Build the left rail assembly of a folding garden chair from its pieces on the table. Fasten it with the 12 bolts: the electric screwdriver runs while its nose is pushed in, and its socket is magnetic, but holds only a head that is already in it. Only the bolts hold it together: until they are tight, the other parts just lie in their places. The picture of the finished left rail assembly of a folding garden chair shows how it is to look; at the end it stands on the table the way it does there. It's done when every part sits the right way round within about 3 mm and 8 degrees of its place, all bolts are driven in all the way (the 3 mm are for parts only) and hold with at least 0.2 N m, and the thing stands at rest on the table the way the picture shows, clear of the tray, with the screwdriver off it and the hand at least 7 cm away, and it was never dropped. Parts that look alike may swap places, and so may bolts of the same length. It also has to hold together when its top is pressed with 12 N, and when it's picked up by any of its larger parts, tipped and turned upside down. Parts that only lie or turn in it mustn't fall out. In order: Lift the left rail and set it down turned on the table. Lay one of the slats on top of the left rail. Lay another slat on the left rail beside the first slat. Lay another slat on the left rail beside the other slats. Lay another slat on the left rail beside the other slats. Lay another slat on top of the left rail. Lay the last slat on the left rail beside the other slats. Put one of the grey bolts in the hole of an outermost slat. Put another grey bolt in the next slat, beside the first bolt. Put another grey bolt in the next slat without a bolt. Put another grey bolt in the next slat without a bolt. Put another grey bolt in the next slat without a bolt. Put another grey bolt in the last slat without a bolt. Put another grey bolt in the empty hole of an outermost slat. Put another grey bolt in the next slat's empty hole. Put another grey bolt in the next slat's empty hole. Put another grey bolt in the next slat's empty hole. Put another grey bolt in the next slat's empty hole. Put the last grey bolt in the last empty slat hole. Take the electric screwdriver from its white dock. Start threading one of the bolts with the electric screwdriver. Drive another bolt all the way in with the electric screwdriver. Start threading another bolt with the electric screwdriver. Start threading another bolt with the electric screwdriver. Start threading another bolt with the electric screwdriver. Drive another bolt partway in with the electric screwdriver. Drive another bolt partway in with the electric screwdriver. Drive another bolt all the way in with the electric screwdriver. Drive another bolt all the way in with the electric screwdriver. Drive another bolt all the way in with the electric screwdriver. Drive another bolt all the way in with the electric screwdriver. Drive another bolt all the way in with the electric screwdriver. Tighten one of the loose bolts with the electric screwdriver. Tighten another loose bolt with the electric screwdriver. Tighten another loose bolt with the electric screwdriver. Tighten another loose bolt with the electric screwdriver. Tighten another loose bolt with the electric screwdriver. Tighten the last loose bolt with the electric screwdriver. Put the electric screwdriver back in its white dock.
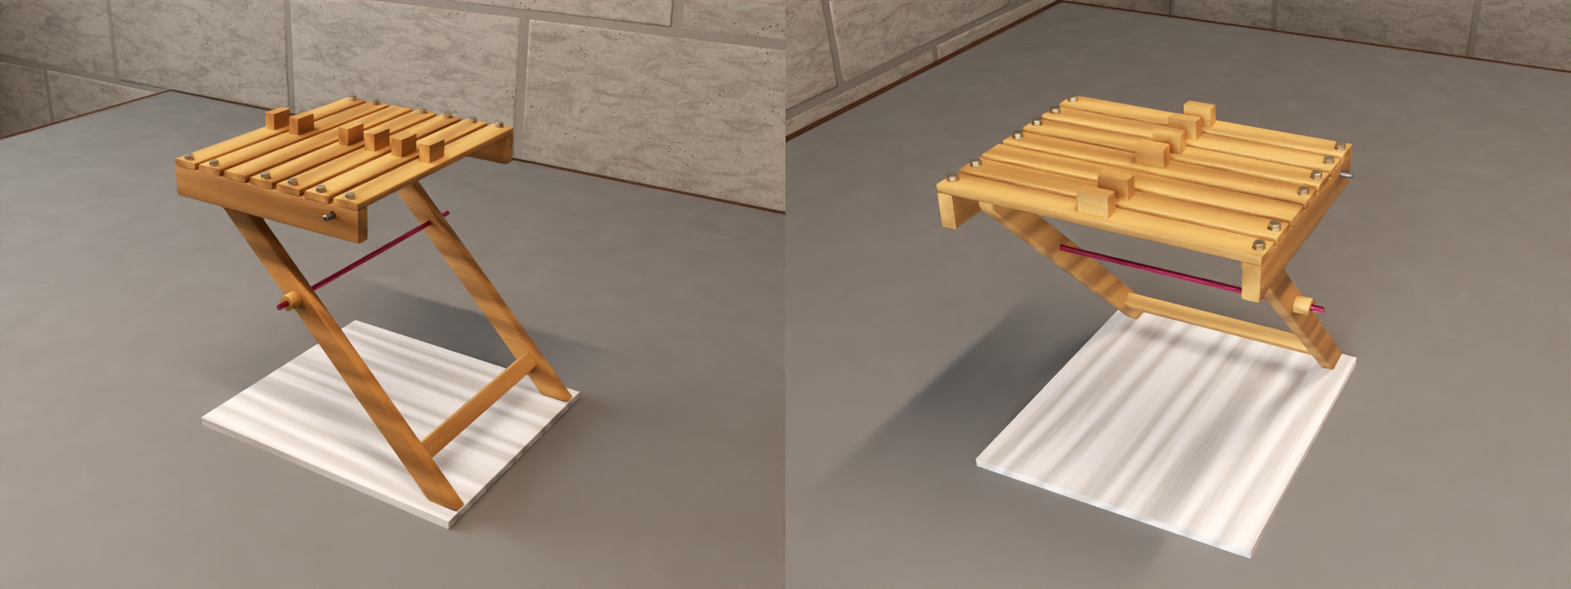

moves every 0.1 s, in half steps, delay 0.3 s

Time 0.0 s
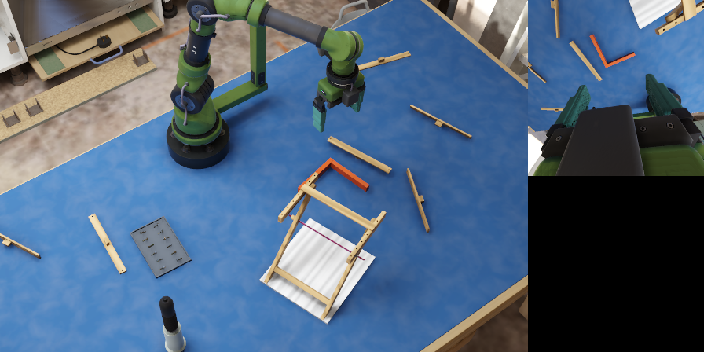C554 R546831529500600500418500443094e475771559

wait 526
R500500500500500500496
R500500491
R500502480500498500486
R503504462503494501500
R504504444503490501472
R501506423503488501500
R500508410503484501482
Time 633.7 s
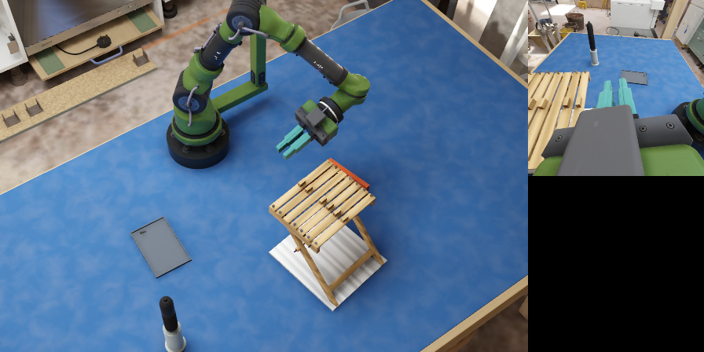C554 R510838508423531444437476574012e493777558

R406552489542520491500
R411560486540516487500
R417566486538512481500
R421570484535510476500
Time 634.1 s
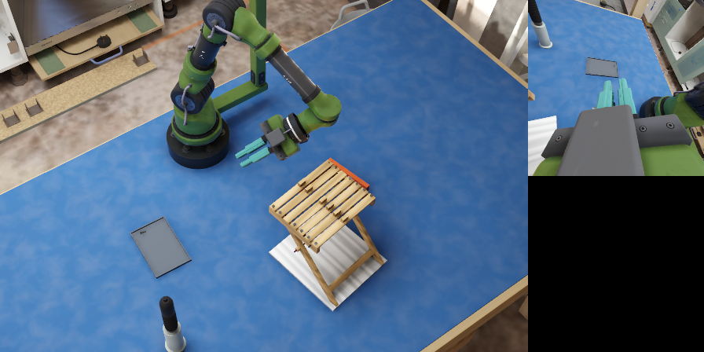C554 R488845508415547477453452574012e482773554

R423572483530508469500
R427574482524508461500
R431576478517510453500
R435576472506514445500
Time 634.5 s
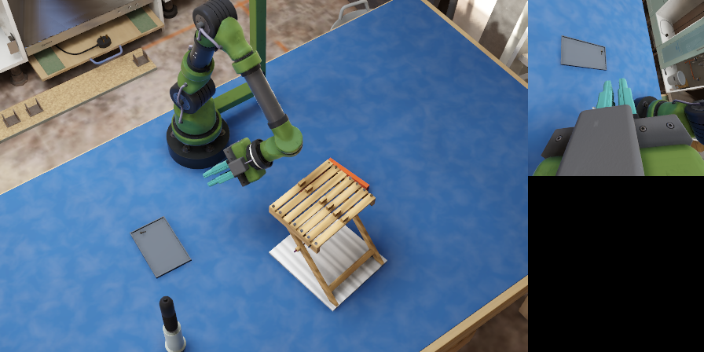C554 R469859504421561501453438563012e478773550

R433570466492518442500
R427558462477524447500
R419546465466532456500
R411534476459540470500
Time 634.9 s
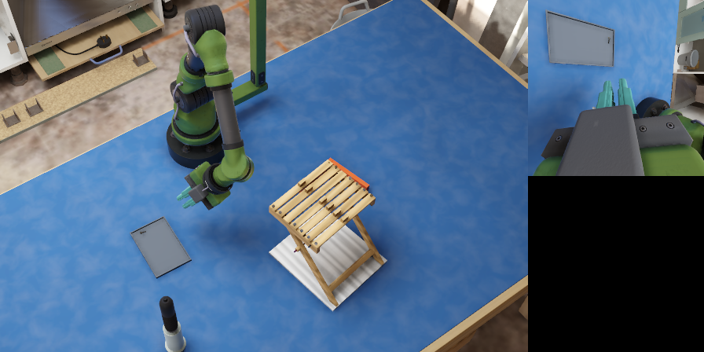C554 R454876500446583516439448560012e472773544

R409530487460542483500
R427536497468536492500
R451542502480524498500
R476538504491512500500
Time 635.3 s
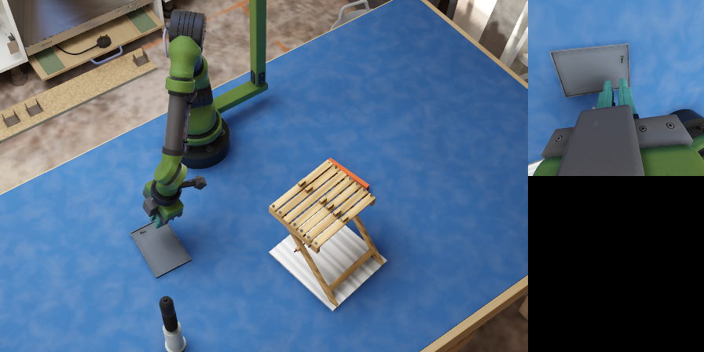C554 R437886493478598504444484582012e463773542

R494526502
R500512500
R502504499
hold
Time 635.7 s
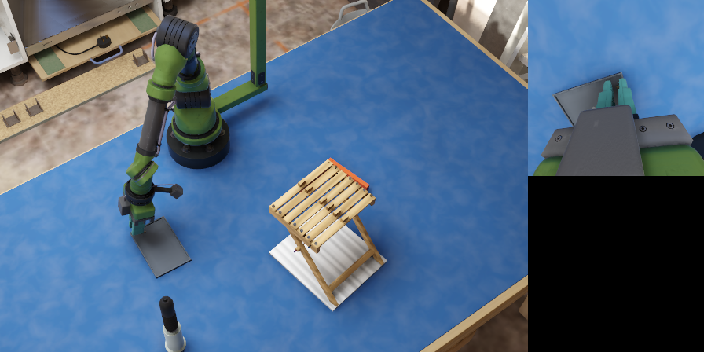C554 R425894493482598492461500592012e459775537

hold
hold
hold
hold
hold
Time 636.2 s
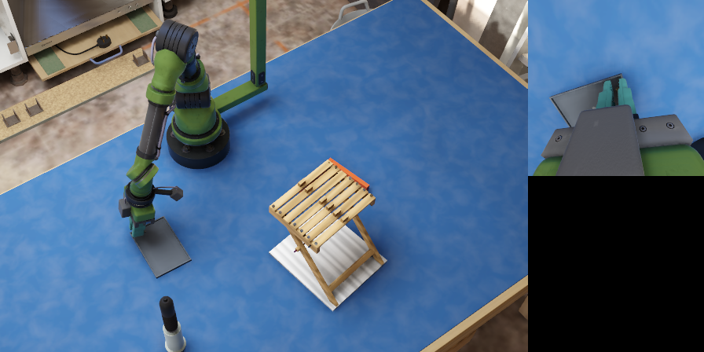C554 R425896493482598492461500592012e459775535

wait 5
R500502500500498500500
R500508500500494500500
R499512498500492500500
R499512498
R500508500500496500497
R502504499500492500500
R501502497500488500505
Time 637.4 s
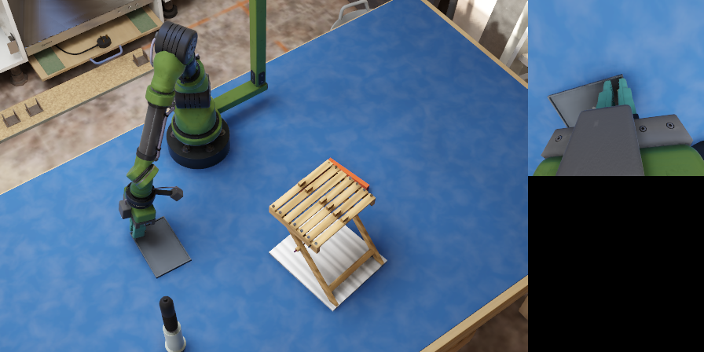C554 R425897493482598492458500591012e458776534

R501500497500488500514
R503498497500488500500
R503498497500486500500
R500500496500488500500
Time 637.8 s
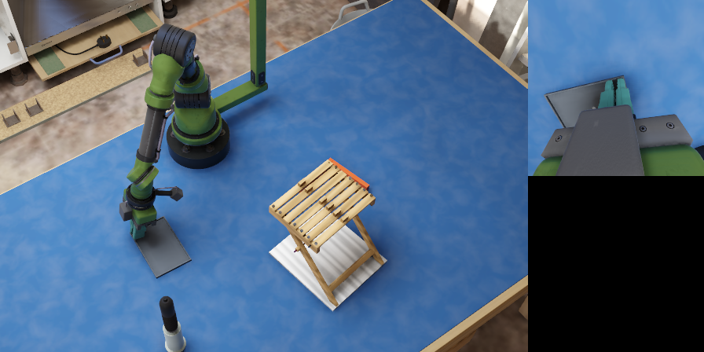C554 R425898492482598491453500588007e458776533

R501502497500494500492
hold
R500502500
R500504500
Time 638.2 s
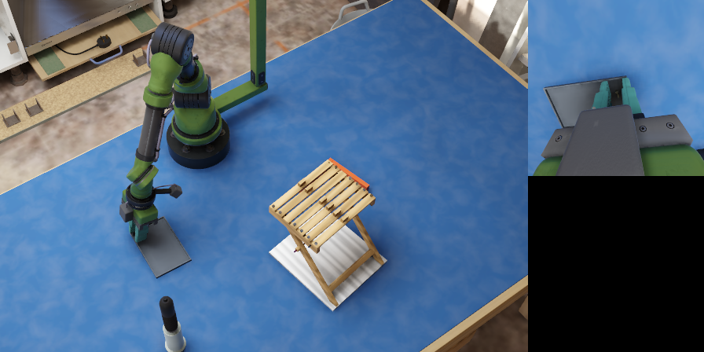C554 R426898492483598489445500583022e457776534

R500504500
hold
R500502500
hold
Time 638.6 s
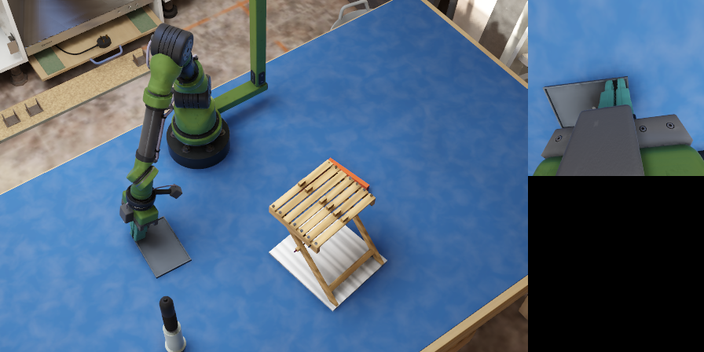C554 R426899491483598489444500583007e456776533

hold
hold
hold
hold
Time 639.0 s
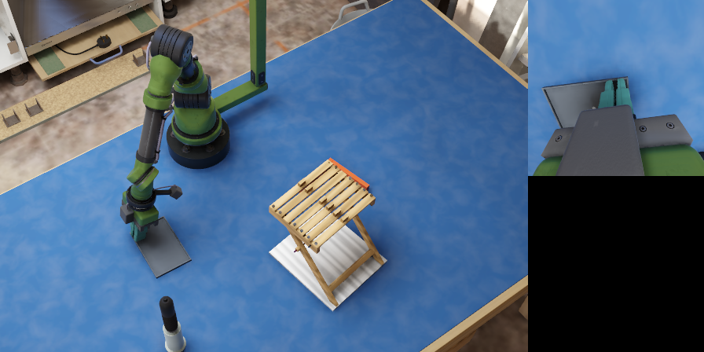C554 R426899491483598489444500583007e456776533

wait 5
R500500500500498500500
R500500500500494500500
R500502500500494500500
R500502500500494500500
R502502499500494500500
hold
R500500500
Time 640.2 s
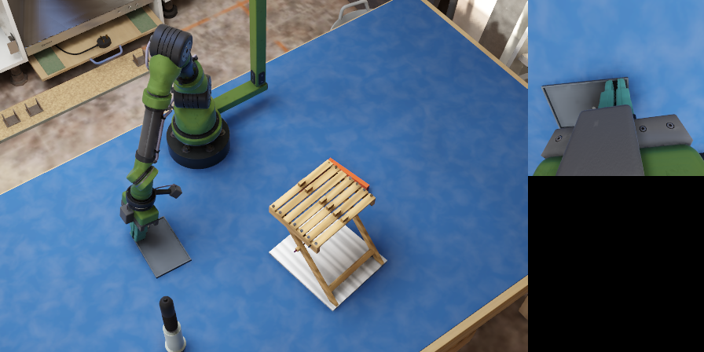C554 R426899491484598488442500581007e456776533

R500500500500500500493
hold
hold
hold
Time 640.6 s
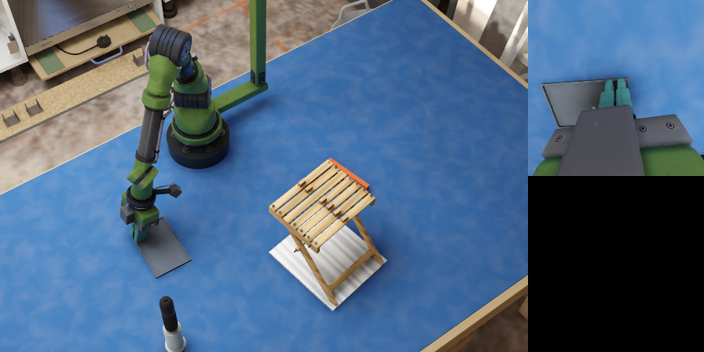C554 R426899491484598488440500580007e456776533

hold
hold
hold
hold
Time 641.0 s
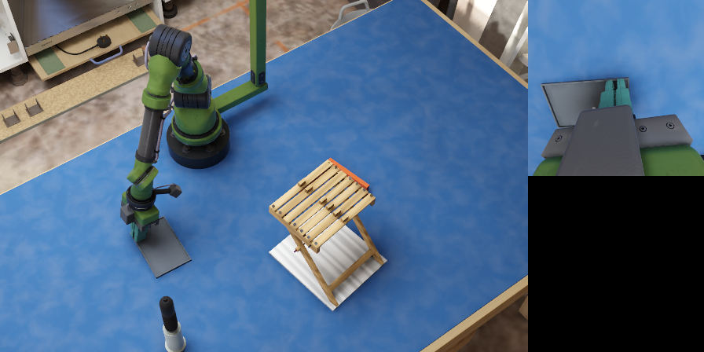C554 R426899491484598488440500580006e456776533

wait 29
R500498500
R500488500
R500476500
R507456501503496501500
R522444501510490502500
R554446503524480509500
R578454508535472520500
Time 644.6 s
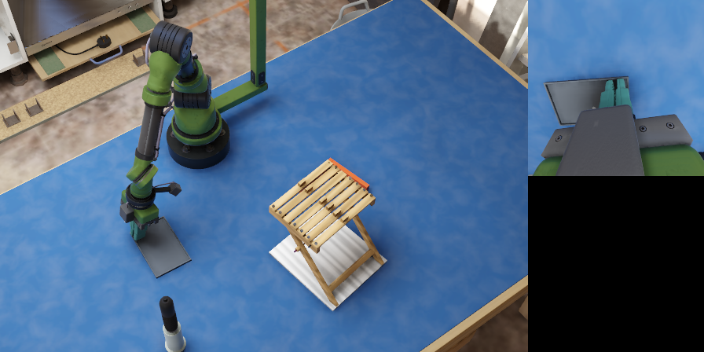C554 R426897491484598488440500580006e456775535

R583452516539470533500
R580446524534472544500
R575438526526476554500
R571432528515480559500e535502505
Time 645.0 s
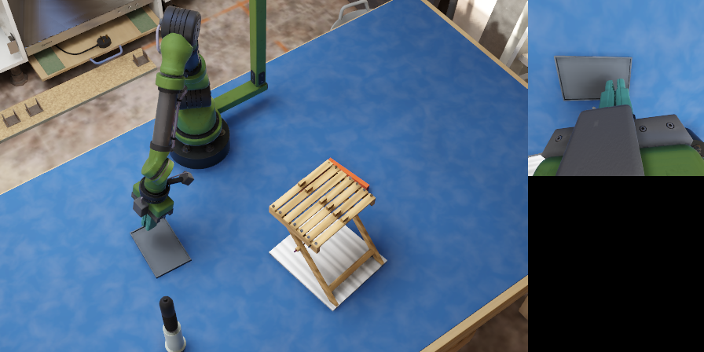C554 R436886492478597500430484570006e462772543

R568428525500484559500
R567426523487488556500
R572424519475488548500
R574424516466488541500
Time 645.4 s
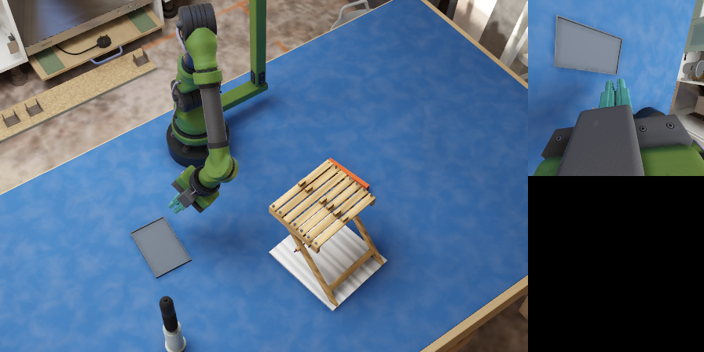C554 R453873498443581510433446550006e470772546

R578428514458488534500
R584434512452486525500
R587440510449482518500
R592444510448480510500
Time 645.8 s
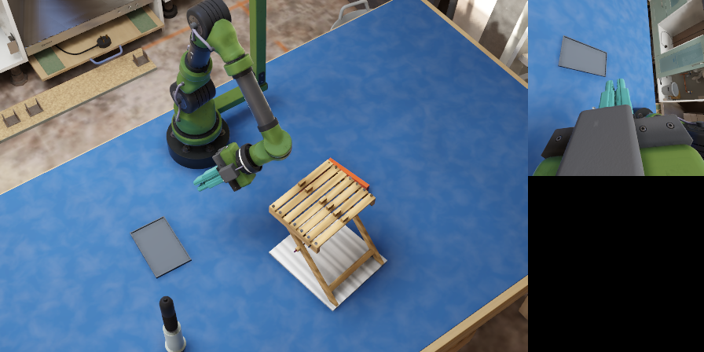C554 R467856502418556492450434556006e476772550

R597450508447476503500
R603460505448472501500
R606470504451466497500
R609476505456462495500
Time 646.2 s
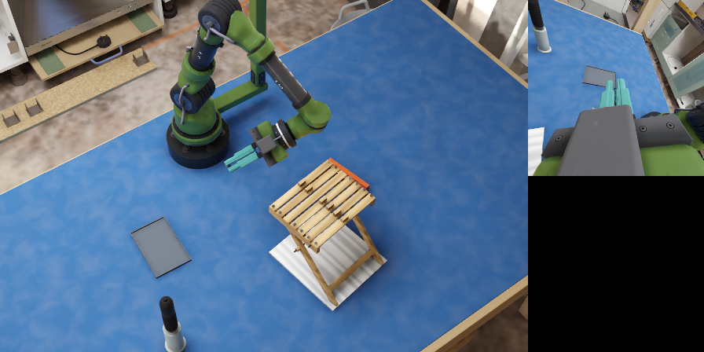C554 R486843504414537464450451571006e482773553

R612486508463460494500
R615496509465458495500
R612504512470456496500
R608510516474456496500
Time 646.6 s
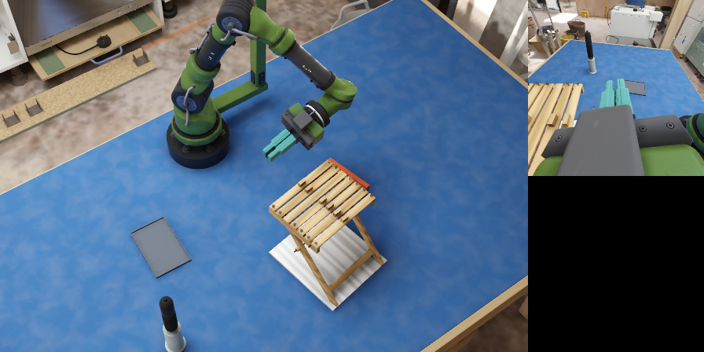C554 R508835506427520435432479570006e491776556

R592520517479462496500
R569528513484472498500
R537530506
R513524501498494501500
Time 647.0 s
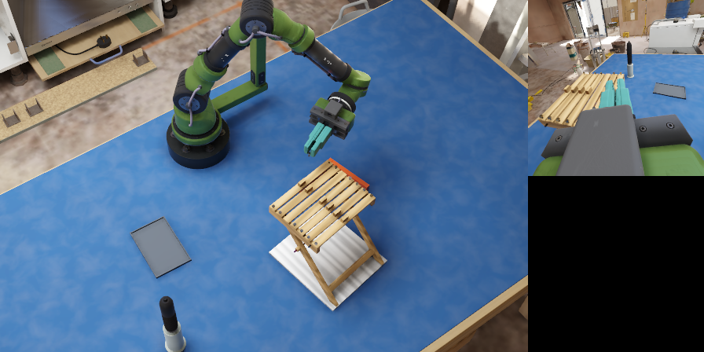C554 R532835508451505413413496549006e502782560

R502514499
hold
hold
hold
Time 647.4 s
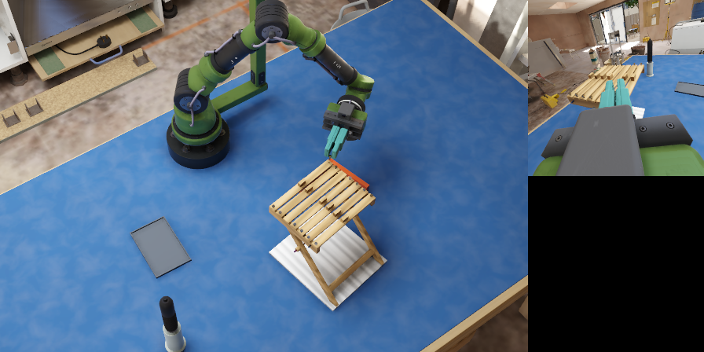C554 R542841510463498407407500537006e509787562

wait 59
R500502500
R500506500
R498508501
R498506501
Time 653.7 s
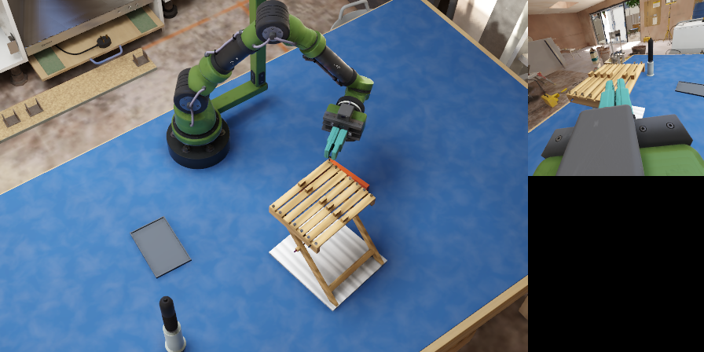C554 R542842510463498407407500537006e509787561

R500504500
R502504499
hold
R500502500
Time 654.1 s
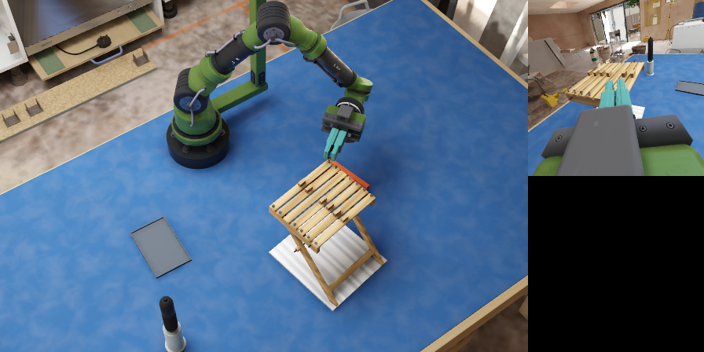C554 R542843510463498407407500537006e510787561

R500502500
hold
R500502500
hold
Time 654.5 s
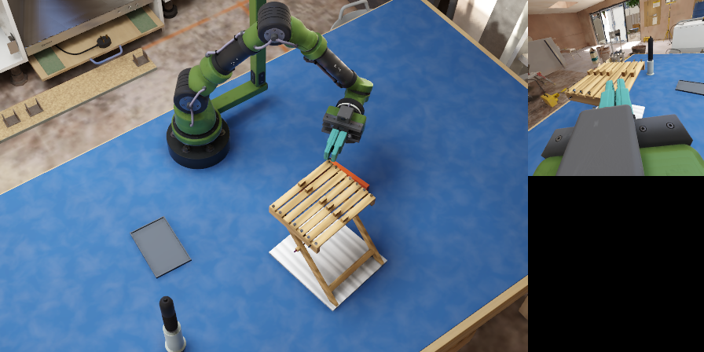C554 R542843510463498407407500537006e510787561

R500502500
hold
R500502500
hold
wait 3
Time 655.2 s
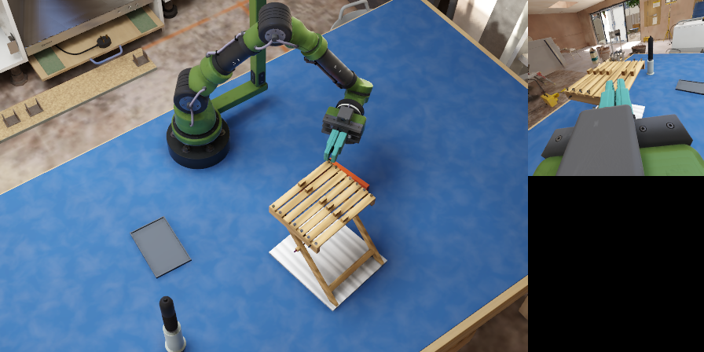C554 R542844510463498407407500537006e511788561

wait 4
R500502500
R500504500
R500504500
R500504500
hold
R500502500
R500502500
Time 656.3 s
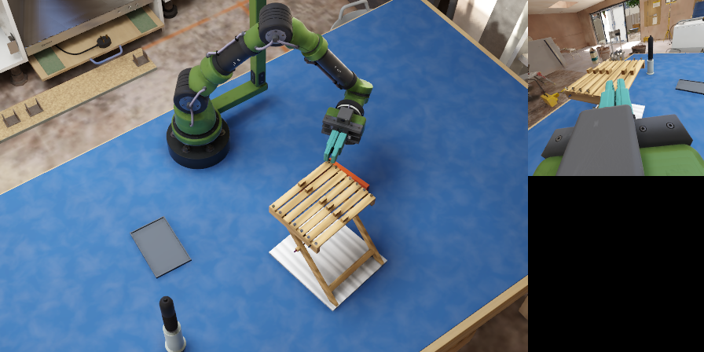C554 R542845510463498407407500537006e511788561

hold
R500502500
hold
hold
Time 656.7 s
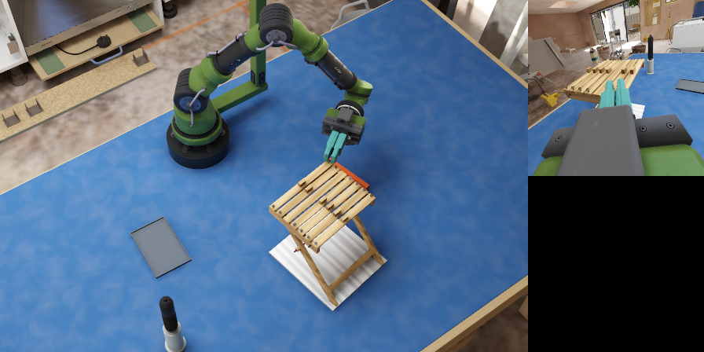C554 R542845510463498407407500537006e511788561

R500502500
hold
hold
hold
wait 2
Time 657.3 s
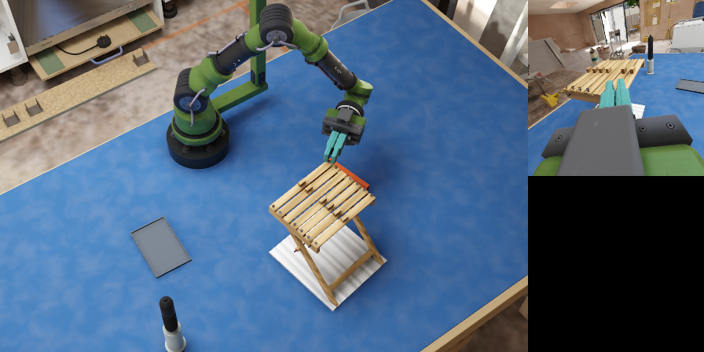C554 R542845510463498407407500537006e512789561

hold
hold
hold
hold
hold
R500502500500500500515
R500502500500500500506
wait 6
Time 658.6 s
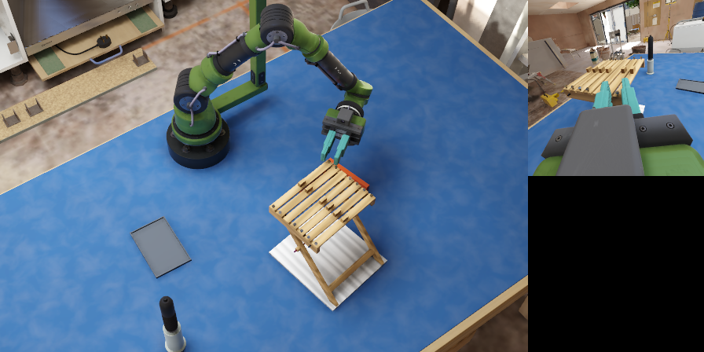C554 R542846510463498407407500537013e512789561

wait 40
R502498504
R504490509
R502478510504506498503
R490462502513516499500
R474456481522526499508
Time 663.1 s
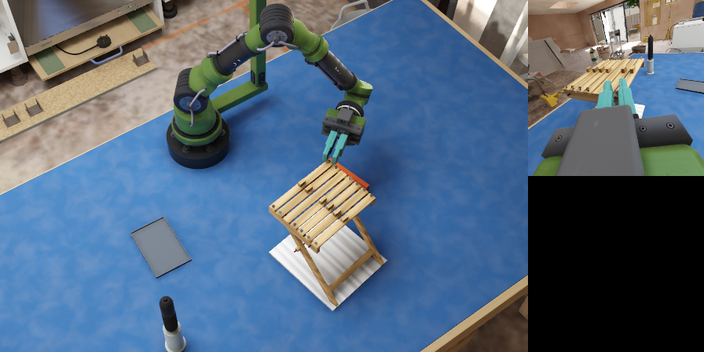C554 R542846511463498407407500537012e512789561

R455460452532536499500
R443470433542540497515
R439480431551538493500
R443490435556534489506
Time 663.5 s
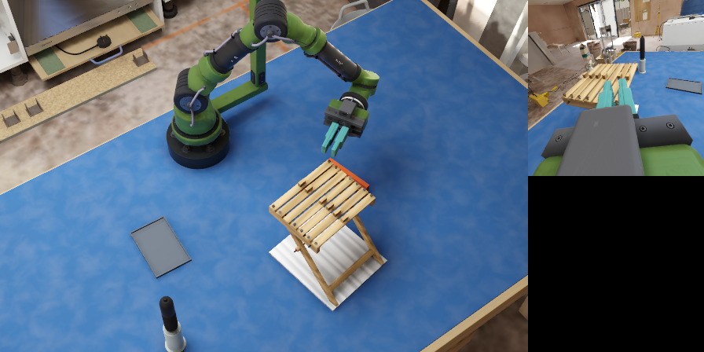C554 R540839510454506412411497546012e507785561

R449498439556526484500
R453506438556518478508
R455512428552512475500e458494449
R454512420545508474506
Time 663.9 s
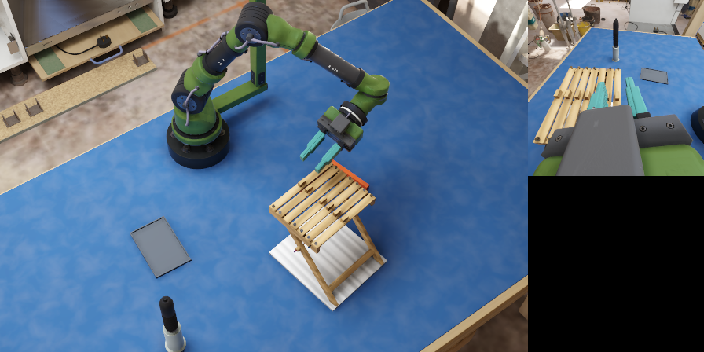C554 R528834496433537436427479565033e498780552

R449510418533506477500
R445504419522504480505
R440500422513502484500
R432498425507502486503
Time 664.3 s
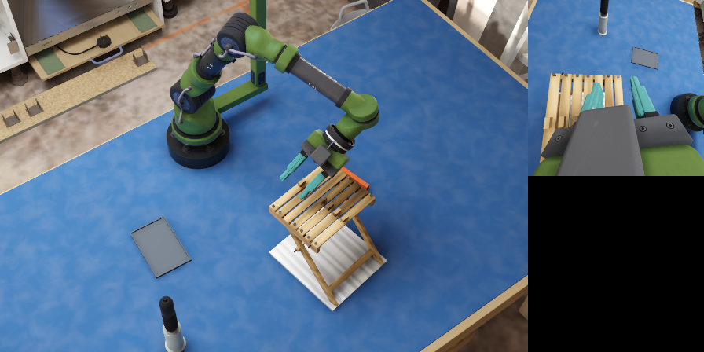C554 R518836481437568464429467562047e490779542

R425498428503502488500
R422498431503502488500
R421496434503502488500
R418498437502500488500
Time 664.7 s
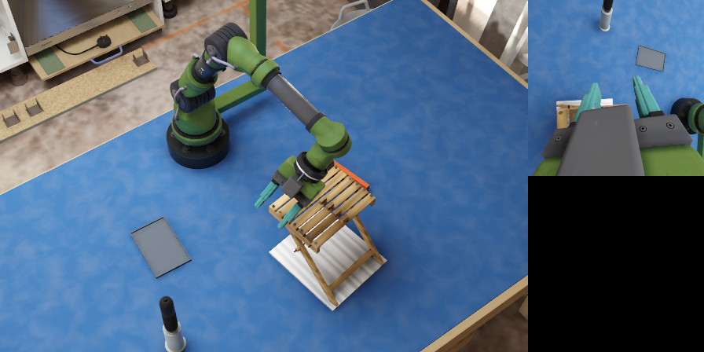C554 R505836464446580474426469560055e484779535

R415500441501500487500
R416504443502498484504
R418506442500496480500
R420506441497494477500
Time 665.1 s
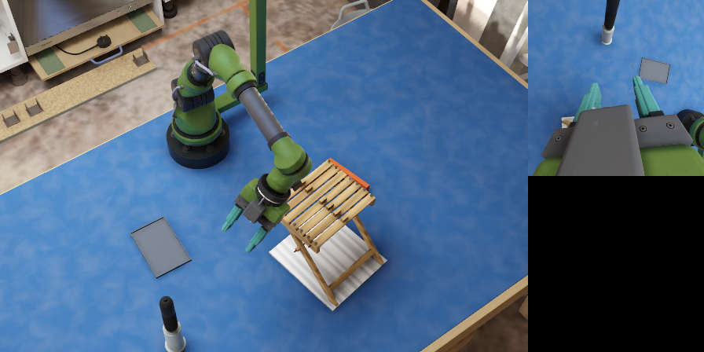C554 R488836450453585477424474560055e477779531

R421506439492492477500
R429512442490490478500
R443520449490492482497
R460526463493494490500e466510482
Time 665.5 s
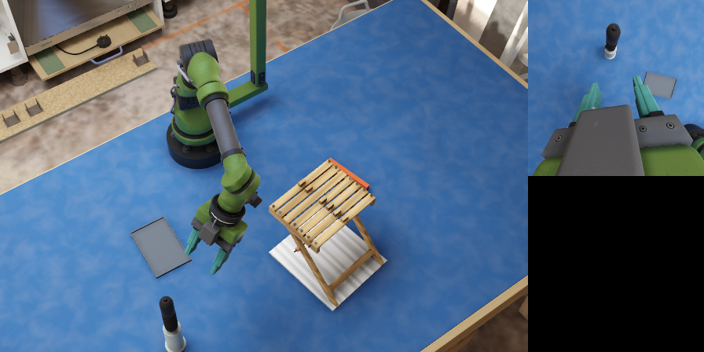C554 R470837437466591476420486558059e469780526

R480526478496496495500
R492518491
R498510496
hold
